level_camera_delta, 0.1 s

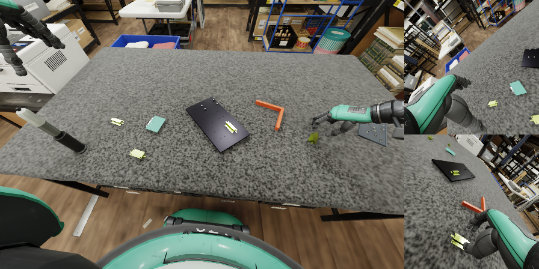R 459 448 312, -5 100 3, -75 -6 65, 32, tips 15 24 125, 24 71 126, 7 71 126, -10 40 66, -21 39 60. L -376 162 331, 0 100 0, -11 0 -99, 96, tips 15 12 123, 21 -106 124, 4 -106 125, -13 -107 122, -28 -104 102. Base. Camera 508, -1 83 55, 100 1 0

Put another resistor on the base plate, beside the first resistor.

R501521501500499500501t500500500i499500500m500500500r500500500l500500500 L500500500
